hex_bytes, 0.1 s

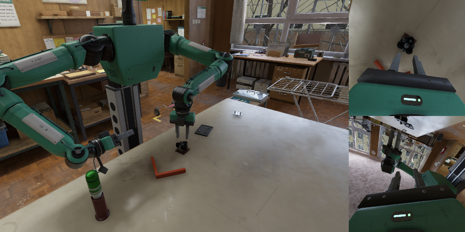R -200 418 683, 69 1 72, -63 50 59, 37. L 30 502 792, 0 100 0, 97 0 -26, 34. Base. Camera 602, -1 45 89, 100 2 0

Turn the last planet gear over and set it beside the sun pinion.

800800800800800800AA87E78148177FF7FE6A2B04800800800
